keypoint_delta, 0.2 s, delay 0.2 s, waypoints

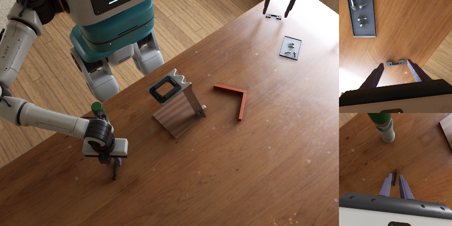R -195 1020 336, 0 100 1, 100 0 -2, 25. L 480 1037 1051, 0 100 0, -98 0 21, 86. Base. Camera 1828, 0 89 46, 100 0 0

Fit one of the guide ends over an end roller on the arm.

R501500499 L500513499501500500501500500 B500500500
